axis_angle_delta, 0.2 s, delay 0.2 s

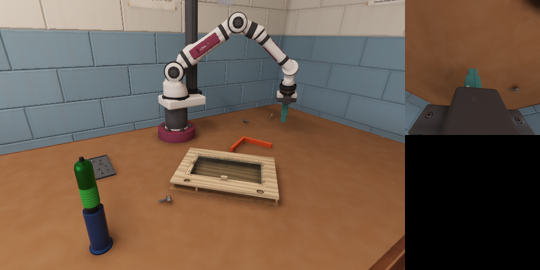R 222 448 73, -11 19 -97, -70 -71 -6, 0. Camera 873 -397 426, -78 48 -40, 52 86 2

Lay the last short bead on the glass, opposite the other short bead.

position: -7.3 7.0 -0.9; rotation: 0.50 0.87 0.00 4.1
